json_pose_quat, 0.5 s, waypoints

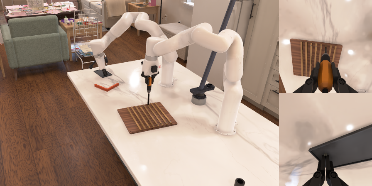R 445 -664 791, -26 10 -96, -30 -95 -2, 2. L 352 -93 960, 2 -3 -100, -100 0 -2, 27. Camera 1141 1253 1740, -41 -77 -49, -89 46 2
{"right": {"position": [0.445, -0.664, 0.791], "rotation": [0.032, -0.979, 0.147, 0.137], "gripper": 0.002}, "left": {"position": [0.352, -0.093, 0.960], "rotation": [0.003, 0.706, -0.708, 0.017], "gripper": 0.027}}

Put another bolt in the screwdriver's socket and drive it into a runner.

{"right": {"position": [0.445, -0.664, 0.821], "rotation": [0.033, -0.979, 0.147, 0.137], "gripper": 0.000}, "left": {"position": [0.350, -0.092, 0.952], "rotation": [0.003, 0.706, -0.708, 0.010], "gripper": 0.001}}
